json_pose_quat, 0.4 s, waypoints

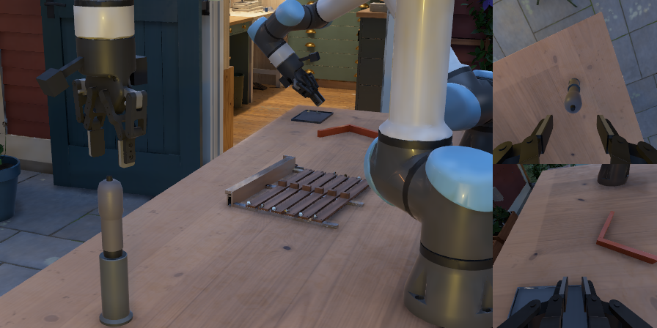R 581 -632 79, -69 -4 -73, 4 99 -9, 20. L 511 643 256, 0 0 -100, 92 -39 -1, 63. Camera 13 1418 513, 35 -89 -29, -93 -37 1
{"right": {"position": [0.581, -0.632, 0.079], "rotation": [0.369, -0.037, -0.928, 0.035], "gripper": 0.020}, "left": {"position": [0.511, 0.643, 0.256], "rotation": [0.002, -0.834, -0.552, 0.001], "gripper": 0.063}}

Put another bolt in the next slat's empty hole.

{"right": {"position": [0.622, -0.741, 0.060], "rotation": [0.455, -0.132, -0.880, -0.020]}}
